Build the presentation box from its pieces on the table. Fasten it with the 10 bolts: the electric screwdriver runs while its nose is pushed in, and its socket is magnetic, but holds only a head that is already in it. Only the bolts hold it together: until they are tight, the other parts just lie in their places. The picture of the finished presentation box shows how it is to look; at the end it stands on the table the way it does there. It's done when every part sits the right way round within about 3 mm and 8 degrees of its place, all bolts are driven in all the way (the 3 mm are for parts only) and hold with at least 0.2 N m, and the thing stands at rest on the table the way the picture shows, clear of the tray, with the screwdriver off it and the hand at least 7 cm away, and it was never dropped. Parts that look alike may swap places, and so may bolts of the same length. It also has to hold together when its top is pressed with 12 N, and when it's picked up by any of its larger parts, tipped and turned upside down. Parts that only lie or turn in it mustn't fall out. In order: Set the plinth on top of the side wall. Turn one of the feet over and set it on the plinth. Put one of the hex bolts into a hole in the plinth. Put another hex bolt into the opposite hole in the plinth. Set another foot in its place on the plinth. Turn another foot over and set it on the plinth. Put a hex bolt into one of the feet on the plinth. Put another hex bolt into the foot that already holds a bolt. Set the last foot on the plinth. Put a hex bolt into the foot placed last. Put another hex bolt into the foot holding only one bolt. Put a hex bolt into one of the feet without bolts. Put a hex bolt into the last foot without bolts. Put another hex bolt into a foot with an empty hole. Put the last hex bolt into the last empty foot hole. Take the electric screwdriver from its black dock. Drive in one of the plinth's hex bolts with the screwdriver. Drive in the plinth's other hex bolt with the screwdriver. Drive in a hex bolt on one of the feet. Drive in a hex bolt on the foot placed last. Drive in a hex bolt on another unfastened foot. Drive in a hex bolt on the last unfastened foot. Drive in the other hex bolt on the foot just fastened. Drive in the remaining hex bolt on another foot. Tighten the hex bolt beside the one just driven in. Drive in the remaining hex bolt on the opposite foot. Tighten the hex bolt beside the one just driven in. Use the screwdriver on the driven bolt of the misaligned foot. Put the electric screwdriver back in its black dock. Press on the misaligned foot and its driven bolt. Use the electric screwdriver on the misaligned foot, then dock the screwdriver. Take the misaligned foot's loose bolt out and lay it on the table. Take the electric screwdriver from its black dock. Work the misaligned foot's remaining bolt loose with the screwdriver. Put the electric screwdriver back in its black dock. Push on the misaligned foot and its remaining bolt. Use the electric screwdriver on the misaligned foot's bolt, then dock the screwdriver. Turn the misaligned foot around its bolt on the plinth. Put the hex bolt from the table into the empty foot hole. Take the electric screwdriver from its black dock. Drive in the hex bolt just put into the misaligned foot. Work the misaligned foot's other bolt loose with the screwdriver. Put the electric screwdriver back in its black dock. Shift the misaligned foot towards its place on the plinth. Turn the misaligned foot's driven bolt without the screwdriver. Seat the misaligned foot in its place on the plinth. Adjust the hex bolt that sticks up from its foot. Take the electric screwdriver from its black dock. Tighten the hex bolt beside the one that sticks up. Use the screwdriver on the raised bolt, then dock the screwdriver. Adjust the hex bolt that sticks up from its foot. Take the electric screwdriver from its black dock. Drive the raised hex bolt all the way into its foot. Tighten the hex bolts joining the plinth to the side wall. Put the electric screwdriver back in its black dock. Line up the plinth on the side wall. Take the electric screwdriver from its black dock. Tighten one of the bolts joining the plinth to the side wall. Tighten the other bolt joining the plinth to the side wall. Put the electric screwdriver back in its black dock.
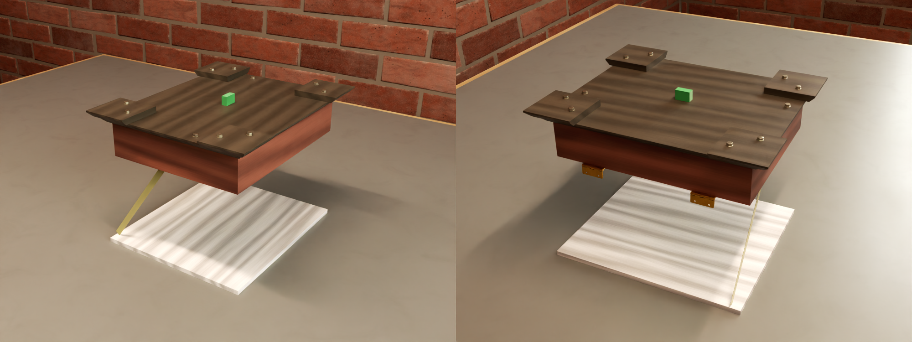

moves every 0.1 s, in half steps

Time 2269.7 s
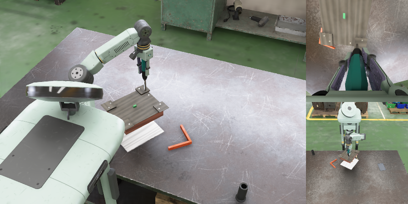C544 R484776600501600499432501573027e412753560

hold
R500502500
R498514500
R498520500
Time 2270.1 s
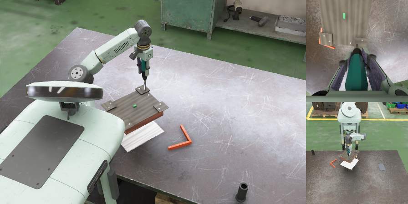C544 R484777600501600500432501573027e412753560

R498504500
R500490502
hold
R500500500
